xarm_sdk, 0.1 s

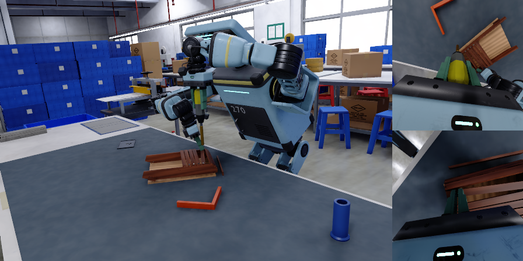R 367 -46 72, -30 19 -94, 53 85 0, 5. L 506 154 318, 0 1 -100, 9 -100 -1, 33. Base. Camera 1129 1002 513, -56 -79 -27, -80 59 -8
right.set_servo_cartesian([366.6, -45.6, 71.8, 179.8, -20.6, 148.2])
right.set_gripper_position(39)
left.set_servo_cartesian([505.8, 153.8, 317.6, -179.6, -0.1, 5.4])
left.set_gripper_position(259)
base.move(0.0, 0.0, 0.0)

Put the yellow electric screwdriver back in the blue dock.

right.set_servo_cartesian([368.5, -48.4, 63.2, 180.2, -20.0, 147.9])
right.set_gripper_position(58)
left.set_servo_cartesian([506.9, 153.3, 318.2, -179.6, -0.1, 5.4])
left.set_gripper_position(3)
